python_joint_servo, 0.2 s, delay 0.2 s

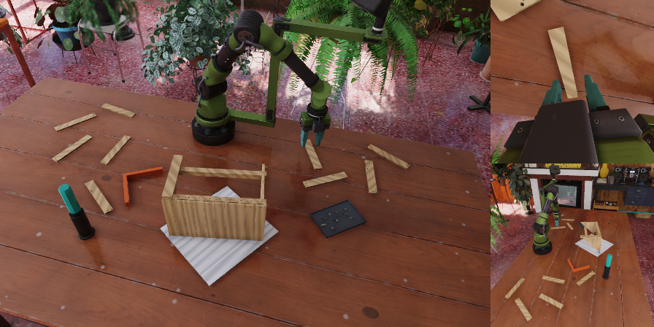R joints -54 30 40 114 -41 53 72, 18 379 56, 0 0 -100, 39 -92 0, 44. Camera 1028 377 887, -70 -17 -70, -25 97 2
arm.servo_j([-0.949, 0.524, 0.699, 1.985, -0.718, 0.928, 1.265])
arm.gripper.move(0.044)

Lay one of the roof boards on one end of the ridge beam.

arm.servo_j([-0.947, 0.636, 0.720, 1.956, -0.824, 0.899, 1.350])
arm.gripper.move(0.038)
